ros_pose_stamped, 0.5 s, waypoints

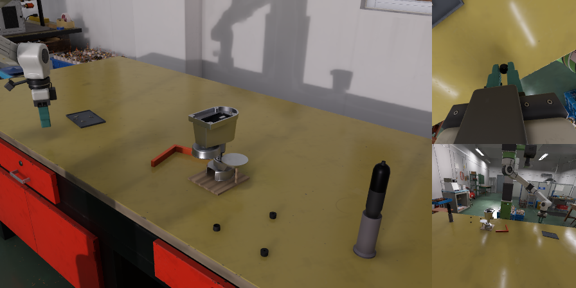R 439 473 818, 0 1 -100, -43 -90 -1, 16. Base. Camera -126 -796 1346, 67 60 -43, 67 -74 2
pose: {position: {x: 0.4392, y: 0.4726, z: 0.8185}, orientation: {x: -0.976, y: 0.219, z: 0.000, w: 0.004}}
gripper: {position: 0.0160}
base: {forward: 0.0000, left: 0.0000, turn_left: 0.000}

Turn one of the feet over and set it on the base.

pose: {position: {x: 0.5029, y: 0.3029, z: 0.9115}, orientation: {x: -0.910, y: 0.414, z: 0.001, w: 0.000}}
gripper: {position: 0.0101}
base: {forward: 0.0000, left: 0.0001, turn_left: 0.000}
